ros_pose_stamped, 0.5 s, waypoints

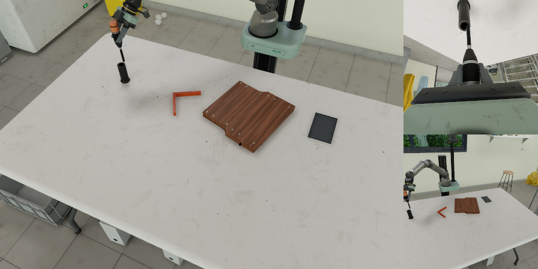R 671 -488 1009, 59 -29 -75, 44 90 0, 36. Base. Camera 1634 403 1849, -56 -29 -77, -42 91 -3
pose: {position: {x: 0.6706, y: -0.4881, z: 1.0090}, orientation: {x: 0.213, y: 0.911, z: -0.080, w: 0.345}}
gripper: {position: 0.0362}
base: {forward: 0.0000, left: 0.0000, turn_left: 0.000}

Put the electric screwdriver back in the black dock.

pose: {position: {x: 0.6761, y: -0.5045, z: 1.0132}, orientation: {x: 0.237, y: 0.904, z: -0.093, w: 0.345}}
gripper: {position: 0.0264}
